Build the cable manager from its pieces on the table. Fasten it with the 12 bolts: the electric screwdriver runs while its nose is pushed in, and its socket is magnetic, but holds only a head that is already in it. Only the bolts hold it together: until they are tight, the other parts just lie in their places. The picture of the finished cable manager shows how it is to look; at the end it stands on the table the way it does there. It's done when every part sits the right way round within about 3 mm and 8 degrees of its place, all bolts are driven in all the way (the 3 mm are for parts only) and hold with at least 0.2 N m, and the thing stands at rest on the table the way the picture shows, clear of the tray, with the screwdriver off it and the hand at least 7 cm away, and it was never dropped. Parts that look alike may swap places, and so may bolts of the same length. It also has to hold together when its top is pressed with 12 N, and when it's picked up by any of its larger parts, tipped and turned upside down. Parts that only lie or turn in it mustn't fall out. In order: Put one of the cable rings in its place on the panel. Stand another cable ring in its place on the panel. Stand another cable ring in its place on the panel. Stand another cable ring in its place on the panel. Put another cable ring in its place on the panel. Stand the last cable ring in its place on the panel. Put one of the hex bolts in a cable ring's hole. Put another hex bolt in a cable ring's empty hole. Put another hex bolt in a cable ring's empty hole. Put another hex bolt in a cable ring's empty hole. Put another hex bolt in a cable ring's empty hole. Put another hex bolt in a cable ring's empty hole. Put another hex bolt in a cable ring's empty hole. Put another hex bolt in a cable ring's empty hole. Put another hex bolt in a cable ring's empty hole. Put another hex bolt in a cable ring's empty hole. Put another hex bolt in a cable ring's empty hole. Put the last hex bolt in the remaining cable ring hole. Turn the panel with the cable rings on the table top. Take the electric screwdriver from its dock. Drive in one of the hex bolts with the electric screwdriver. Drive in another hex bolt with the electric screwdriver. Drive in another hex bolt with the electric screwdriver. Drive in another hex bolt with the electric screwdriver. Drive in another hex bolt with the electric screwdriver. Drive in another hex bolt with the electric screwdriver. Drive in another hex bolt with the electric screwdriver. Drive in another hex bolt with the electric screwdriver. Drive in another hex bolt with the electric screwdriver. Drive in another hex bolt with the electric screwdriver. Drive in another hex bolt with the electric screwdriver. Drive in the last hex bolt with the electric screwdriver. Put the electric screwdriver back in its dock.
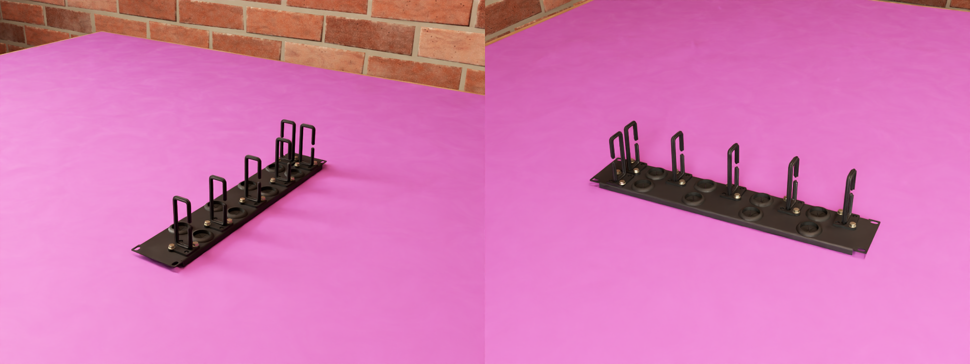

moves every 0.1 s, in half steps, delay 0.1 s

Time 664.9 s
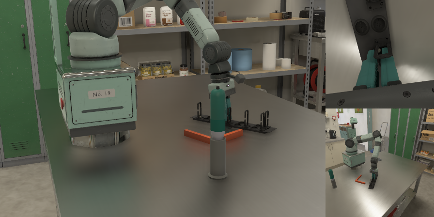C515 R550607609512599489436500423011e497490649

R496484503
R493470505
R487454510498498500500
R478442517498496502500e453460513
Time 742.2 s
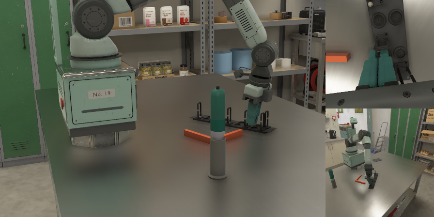C515 R568605589486598512564500576006e530480595

R500500500
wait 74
R498502502
R498504502
R496506503
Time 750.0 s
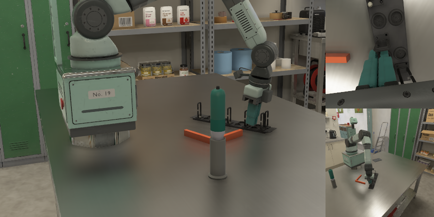C515 R567605590486598512565500576006e530480595

R496508503
hold
R500504500
R500504500
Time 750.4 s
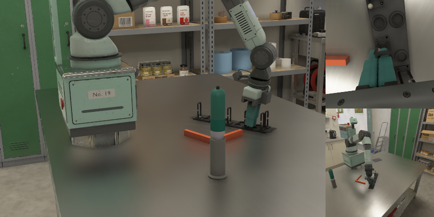C515 R567606590486598512565500576006e530481595

hold
R498502500
R498502502
R496502503
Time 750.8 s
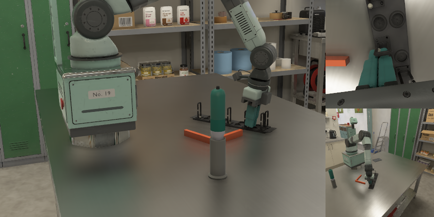C515 R567606590486598512565500576006e530481595

hold
R498502500
R498502502
hold
